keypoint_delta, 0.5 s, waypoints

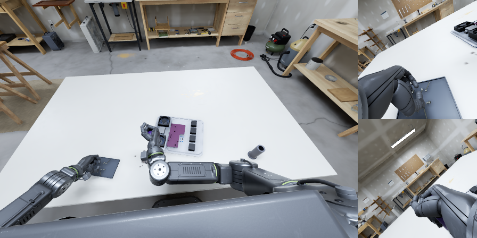R -156 452 284, -82 7 56, 56 -5 83, 0, tips 30 55 85, 17 31 57, 5 29 59, -8 24 58, -18 23 57. L -390 647 186, 23 97 7, 25 1 -97, 3, tips 15 -28 90, 15 -51 91, 5 -37 62, -8 -34 56, -18 -33 50. Base. Head -6 54. Camera 1453, 0 81 59, 100 0 0

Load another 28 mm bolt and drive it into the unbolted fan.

R500499500500501501500501501t499503499i500505487m500509484r499512487l499511479 L486527484501499498500500498t500500499i499500500m500500500r500500500l500500500 B500500500 E500500
